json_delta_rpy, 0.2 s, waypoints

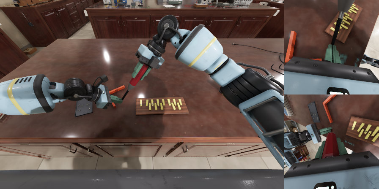R 553 17 224, -22 54 -81, 30 -75 -59, 33. L 513 120 89, 26 -65 -72, -93 -38 0, 1. Base. Head 0 50. Camera 204 0 508, 64 0 -77, 0 -100 0

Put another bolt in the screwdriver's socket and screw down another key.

{"right": {"position": {"x": -1.4, "y": 2.6, "z": -2.6}, "rotation": {"roll": 0.4, "pitch": 0.1, "yaw": -0.1}, "grip": 0.00}, "left": {"position": {"x": 1.0, "y": -3.9, "z": 5.8}, "rotation": {"roll": -0.7, "pitch": -0.5, "yaw": -0.1}, "grip": 0.00}}
